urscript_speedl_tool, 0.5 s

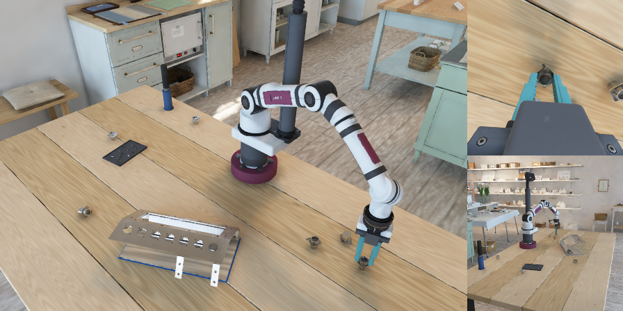R 351 812 640, 0 100 0, -91 0 41, 24. Camera 850, 0 59 81, 100 0 0

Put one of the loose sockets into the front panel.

speedl(in_tool([0.038, 0.080, -0.119, -0.04, 0.01, -0.15]), a=5)
rq_move(210)
